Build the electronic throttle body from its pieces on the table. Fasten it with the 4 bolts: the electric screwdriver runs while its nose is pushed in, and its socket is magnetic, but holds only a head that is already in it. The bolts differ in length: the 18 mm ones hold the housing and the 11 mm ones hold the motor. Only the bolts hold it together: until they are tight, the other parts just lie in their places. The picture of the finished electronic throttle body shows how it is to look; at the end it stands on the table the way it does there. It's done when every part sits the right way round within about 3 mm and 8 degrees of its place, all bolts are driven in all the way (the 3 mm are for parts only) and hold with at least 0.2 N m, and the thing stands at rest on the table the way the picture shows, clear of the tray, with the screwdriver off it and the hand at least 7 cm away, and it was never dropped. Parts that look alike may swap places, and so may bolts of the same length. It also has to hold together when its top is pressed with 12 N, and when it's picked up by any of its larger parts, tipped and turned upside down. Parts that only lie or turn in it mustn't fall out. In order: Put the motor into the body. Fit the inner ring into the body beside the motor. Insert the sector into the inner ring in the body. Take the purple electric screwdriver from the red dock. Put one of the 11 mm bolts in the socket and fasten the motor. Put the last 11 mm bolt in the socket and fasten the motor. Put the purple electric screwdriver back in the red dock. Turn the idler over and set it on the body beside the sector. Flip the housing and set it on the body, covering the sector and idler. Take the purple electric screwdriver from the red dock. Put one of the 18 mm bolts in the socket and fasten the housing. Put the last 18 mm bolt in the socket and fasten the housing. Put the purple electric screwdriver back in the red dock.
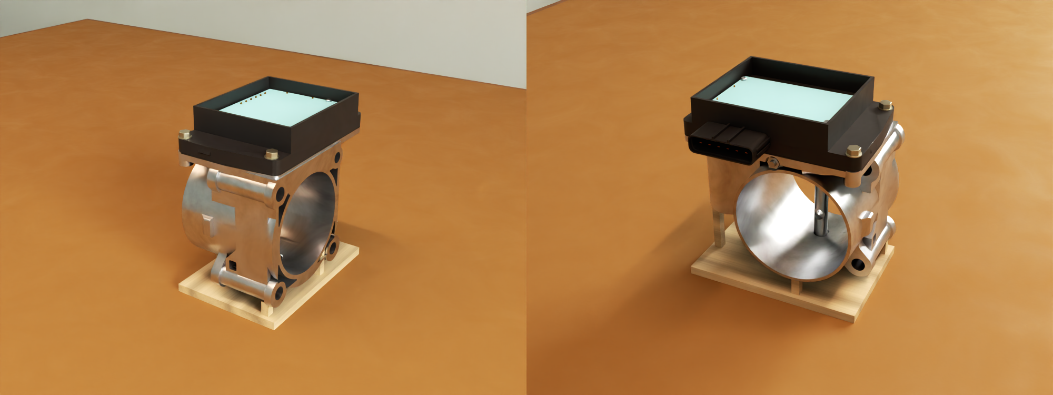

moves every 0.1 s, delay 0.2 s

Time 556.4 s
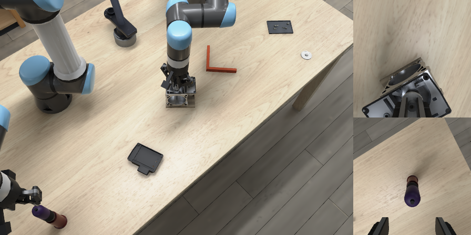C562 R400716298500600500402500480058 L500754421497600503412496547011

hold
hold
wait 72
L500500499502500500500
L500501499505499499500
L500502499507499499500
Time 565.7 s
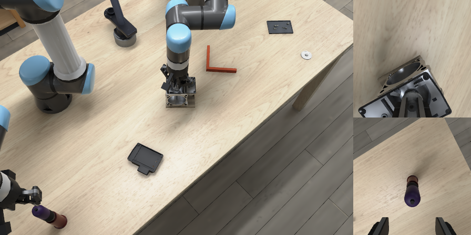C562 R400716298500600500402500480058 L500756421497600505411495546011

L500500501495500500500
L500501501497500501500
hold
L500501500
L500501499
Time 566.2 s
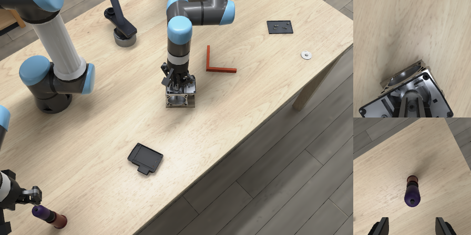C562 R400716298500600500402500480058 L500756422496600495411499546011

hold
hold
L500500500499500500500
hold
hold
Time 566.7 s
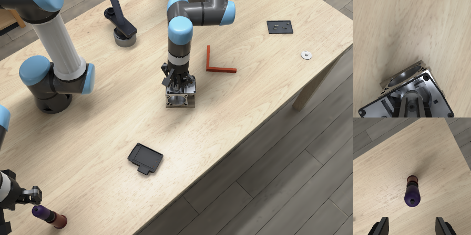C562 R400716298500600500402500480058 L500757422496600495411499546011

hold
L501501499
L501503499
L500504499
L500504500
L500504499
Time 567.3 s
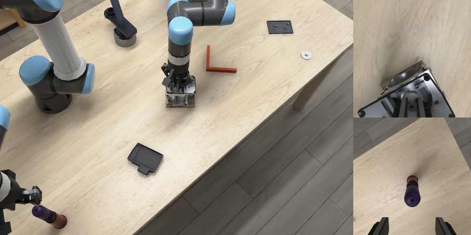C562 R400716298500600500402500480058 L500757422496600494411499546011

hold
hold
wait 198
L500502500500500500514
L500502500500500500510
hold
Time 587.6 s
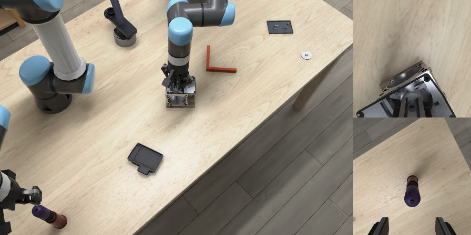C562 R400716298500600500402500480058 L500758422496600494411499546011

L500502500
R500502500 L500500500
R500507500 L500496500
R500513500 L501489500
R500520500 L503482502
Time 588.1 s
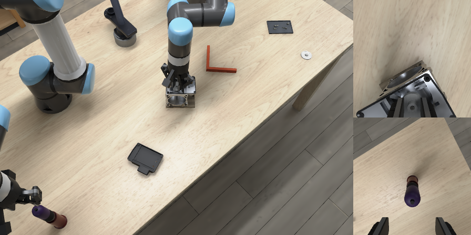C562 R400716298500600500402500480058 L500758422496600494411499546022

R499525500 L510479508500501499500
R499526500500500501500 L518481515501502499500
R499524500 L526485522501503500500
R500522500 L532489528501504500500
R500522500 L535492530500504499500
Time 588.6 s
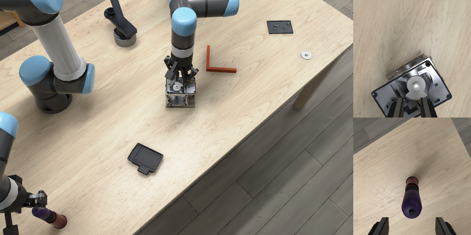C562 R400727298500600501402500480058 L504749425497600494412500548022

R500523501 L537494530501504499500
R500522500 L538496530501504499500
R501521500 L539497530501504499500
R501516500 L539498529501504499500
R500510501 L539498531501504499500
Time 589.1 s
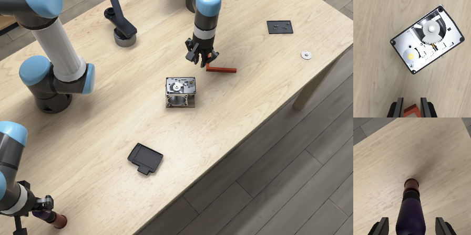C562 R400740298500600501402500480058 L523745442497600495416500554022

R500505501 L540499532501503499500
R500502500 L540501532502503499500
R500501500500500500465 L540503531502504499500
R500500500 L537503530501504498500
L537504531501504498492
